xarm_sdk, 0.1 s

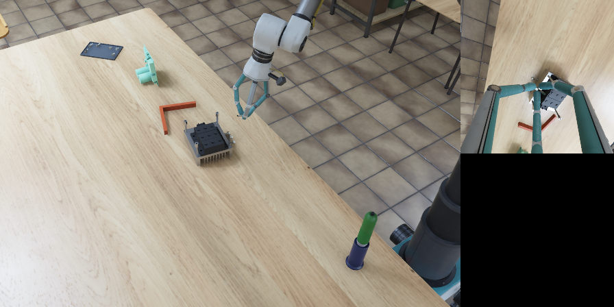R 438 -544 142, 22 -4 -98, 96 -18 22, 7, tips 0 -9 198, 9 5 198, -9 5 198. Base. Camera 1104 377 1141, -39 -58 -72, -84 54 1
arm.set_servo_cartesian([438.3, -544.3, 142.4, 167.3, 0.0, 79.5])
arm.set_gripper_position(35)
arm.move_thumb(0.0, -9.4, 198.2)
arm.move_index(9.1, 5.1, 198.4)
arm.move_middle(-9.2, 4.6, 198.2)
base.move(0.0, 0.0, 0.0)

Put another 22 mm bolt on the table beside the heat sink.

arm.set_servo_cartesian([438.5, -550.9, 100.9, 166.9, 0.1, 79.0])
arm.set_gripper_position(0)
arm.move_thumb(0.0, -7.7, 197.2)
arm.move_index(6.9, 4.0, 197.5)
arm.move_middle(-6.6, 3.0, 197.1)
base.move(0.0, 0.3, 0.0)
